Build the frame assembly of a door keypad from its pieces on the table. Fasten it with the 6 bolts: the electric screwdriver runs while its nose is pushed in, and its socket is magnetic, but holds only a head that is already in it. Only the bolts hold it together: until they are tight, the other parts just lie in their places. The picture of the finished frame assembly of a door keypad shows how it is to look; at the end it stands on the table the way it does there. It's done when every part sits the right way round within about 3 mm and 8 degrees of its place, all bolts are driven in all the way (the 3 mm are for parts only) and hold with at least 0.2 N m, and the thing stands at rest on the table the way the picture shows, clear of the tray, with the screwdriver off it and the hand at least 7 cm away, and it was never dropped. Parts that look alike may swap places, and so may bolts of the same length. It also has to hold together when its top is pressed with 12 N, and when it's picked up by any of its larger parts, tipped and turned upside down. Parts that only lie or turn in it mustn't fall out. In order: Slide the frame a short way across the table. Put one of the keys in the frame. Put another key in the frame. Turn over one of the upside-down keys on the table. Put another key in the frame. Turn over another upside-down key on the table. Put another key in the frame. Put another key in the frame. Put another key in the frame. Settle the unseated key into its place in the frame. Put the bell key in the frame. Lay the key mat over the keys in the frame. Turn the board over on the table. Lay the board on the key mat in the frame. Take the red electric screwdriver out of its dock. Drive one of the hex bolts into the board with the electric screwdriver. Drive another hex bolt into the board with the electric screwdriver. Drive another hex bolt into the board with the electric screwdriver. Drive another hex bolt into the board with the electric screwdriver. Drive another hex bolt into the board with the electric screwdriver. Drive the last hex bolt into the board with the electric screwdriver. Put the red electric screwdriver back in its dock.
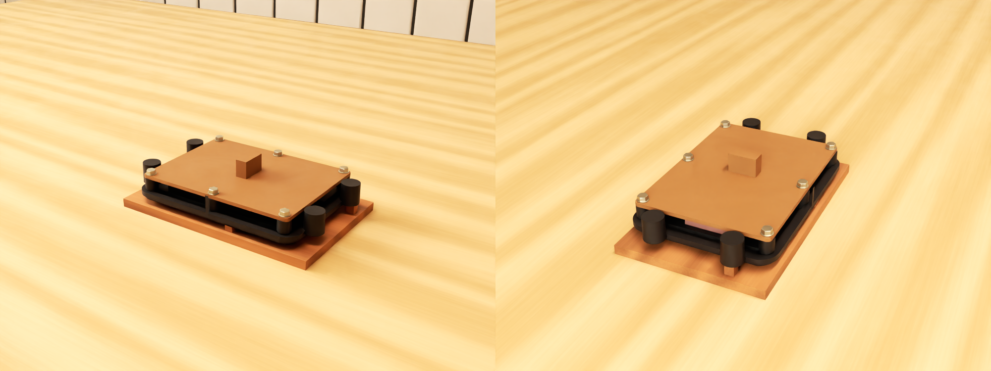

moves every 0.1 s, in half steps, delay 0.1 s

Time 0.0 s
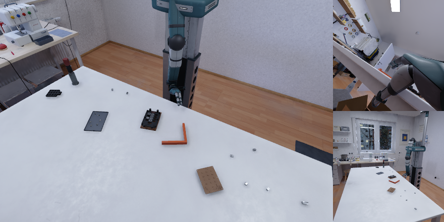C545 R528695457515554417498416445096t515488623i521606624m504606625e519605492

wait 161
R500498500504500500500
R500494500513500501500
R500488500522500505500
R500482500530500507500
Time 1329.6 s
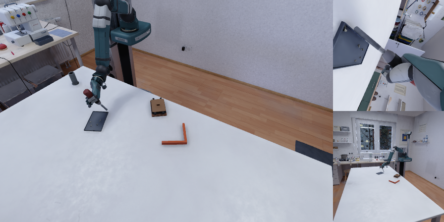C545 R396662425430537439561487422000t535565603i520539566m506539565e422566522

R536482513481490526500
R535484515483492525500
R531484515484494522500
R524488515489496517500
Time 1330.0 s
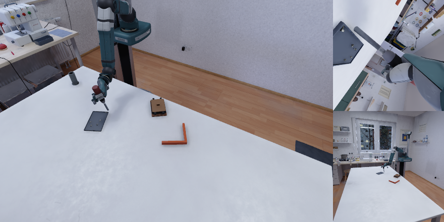C545 R404657427430514430569489428000t535565603i520539566m505539565e425568521

R515492512491498511500
R506496506
hold
hold
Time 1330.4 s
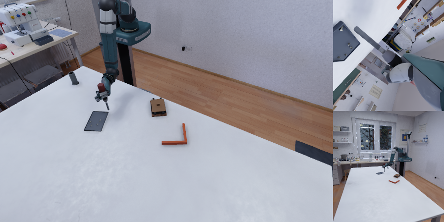C545 R407655429431503428572491431000t535565603i520539566m505539565e427570520

hold
hold
hold
Ri501509492
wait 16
Rm500509494
hold
hold
hold
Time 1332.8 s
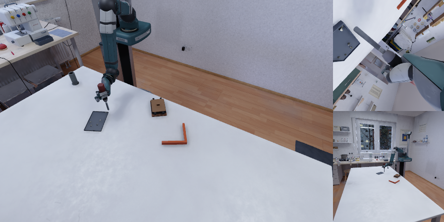C545 R407655429431503428572491431000t535565603i520539566m505539565e427570520

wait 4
R497500499m501508493
R484504497500502500500
R469508496500506500500
R462508494500506500500
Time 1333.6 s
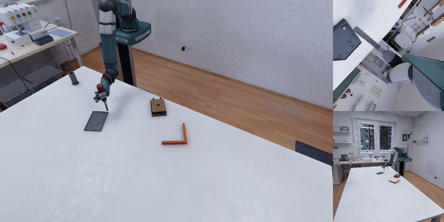C545 R405656429430502429571491430000t535565603i520539566m506539565e426571519

R466510495500506500500m500508493
R478516497
R487520498
R496520499
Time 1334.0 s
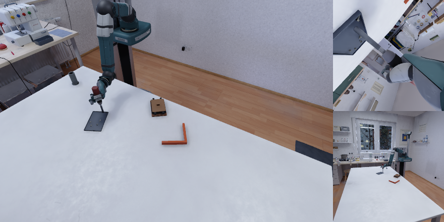C545 R399659428427502431568491427000t535565603i520539566m506539565e423574519

R500514500
R501512502
R501514502i502508491
hold
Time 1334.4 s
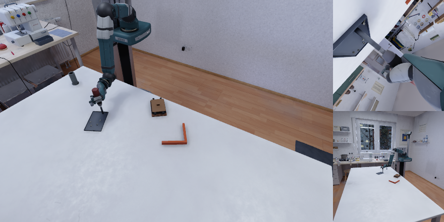C545 R398662428427502432568491427000t535565603i520539566m505539565e423577518

hold
R501500502
R501490502
R500484500502500499500
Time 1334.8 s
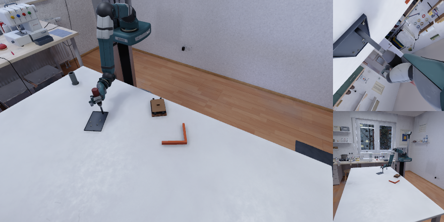C545 R398661428427503432568490427000t535565603i520539566m505539565e423577518

R495480498502500495500
R487488492509502489500
R478504486514504480500
R473514484517506475500
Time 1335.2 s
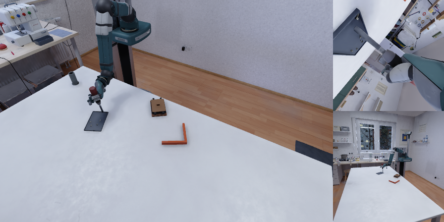C545 R396659427427510433566490426000t535565603i521539566m506539565e422573519

R470518487519508470500
R470518492521508469500
R472518493519510470500i501509492
R475522494519510470500
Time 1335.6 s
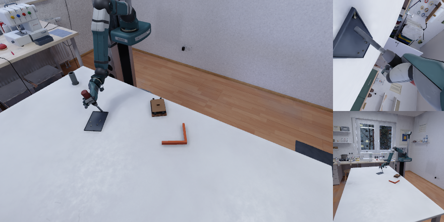C545 R389665424428534440560487421000t535565603i520539566m506539565e419570521

R475524494519512470500
R475526496519512470500
R478528499519514470500
R480528503519514470500
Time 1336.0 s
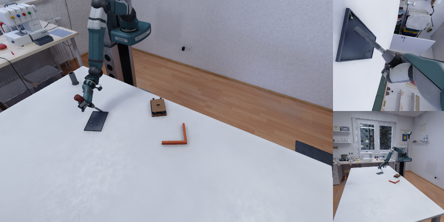C545 R384672423433557453549487414000t535565603i520539566m506539565e416570522

R482528504517516471500
R484530508518516473500
R486530509519516474500
R488526508516514478500
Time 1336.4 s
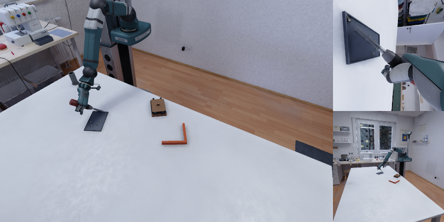C545 R379679425442575469536490407000t535565603i520539566m506539565e414572522

R494520508511512482500
R505518507506508487500
R510516503504502494500
R509508501
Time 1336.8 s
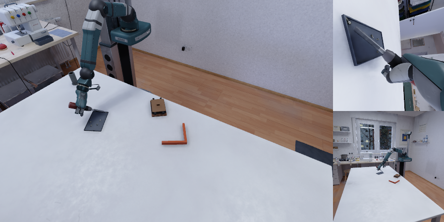C545 R379685427449584479528493404000t535565603i520539566m506539565e412574521

hold
R504498501499500498500
Rm500508493
hold
hold
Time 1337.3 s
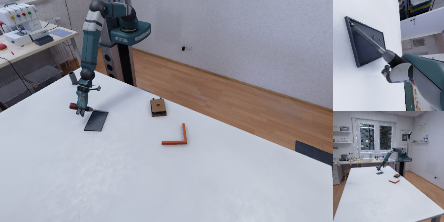C545 R379686427450584480528494404000t535565603i520539566m505539565e412575521

hold
hold
hold
hold
hold
hold
hold
hold
hold
hold
hold
hold
Ri501509491
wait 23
R504498499501500497500
R506500500503500497500
R508502499
R508500499i502509492
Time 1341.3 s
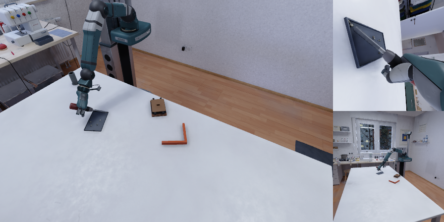C545 R380686427450585481528494404000t535565603i520539566m505539565e413575521

R508500499m501509494
hold
R504500501
R503502503
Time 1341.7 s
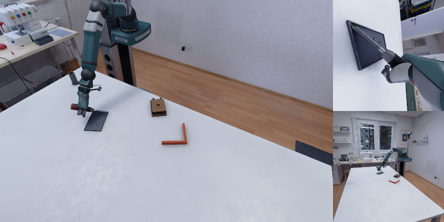C545 R381686427451585481528494404000t535565603i521539566m506539565e413576520

R503502503m500508493
R503502503
hold
R503500501502498499500
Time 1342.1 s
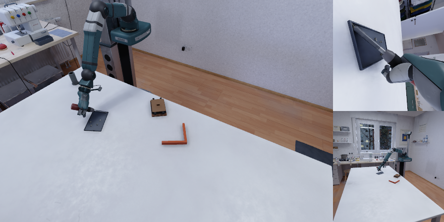C545 R381687428451585480528494404000t535565603i521539566m506539565e413576520

R504500494507494502500
R506498487510492505500i501508491
R507498485510490505500
R508498487510490505500
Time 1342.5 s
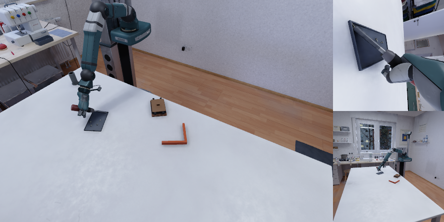C545 R382687426450585483531499405000t535565603i521539566m506539565e413577520

R508496487511488507500
R510496486511488507500
R512498485508488506500
R512498485508488506500m500508493
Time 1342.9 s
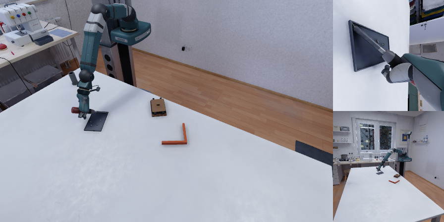C545 R383687423447584486538508408000t535565603i520539566m506539565e414579519

R512498485508488506500
R512498485506488506500
R510496486506488506500
R511496488506488506500
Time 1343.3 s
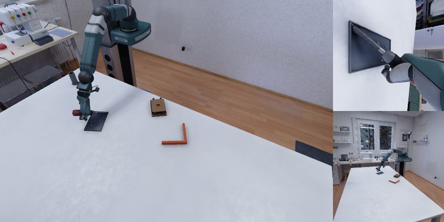C545 R385686420445582486546516413000t535565603i520539566m505539565e416582518

R511496488506488506500
R512496487506488506500
R514496487504488505500
R514496487504488505500
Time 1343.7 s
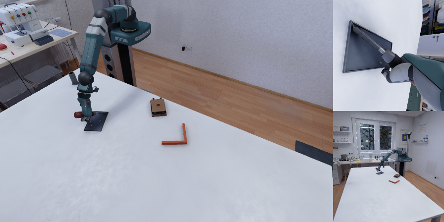C545 R387686417442580485553523418000t535565603i520539566m505539565e417585517

R514496487505488507500
R513498489504488505500
hold
R504498499500498500500
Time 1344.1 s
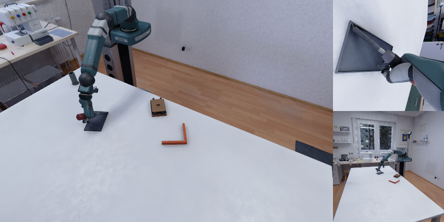C545 R390685414440578483559529424000t535565603i520539566m505539565e419588516

R502496499
R502494499
hold
R503494501i501509492
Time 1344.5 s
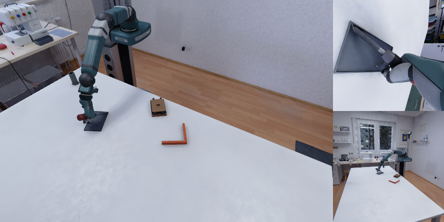C545 R390685413439578482560530425000t535565603i520539566m505539565e419588516

R503492501
hold
R500494500
R499496498
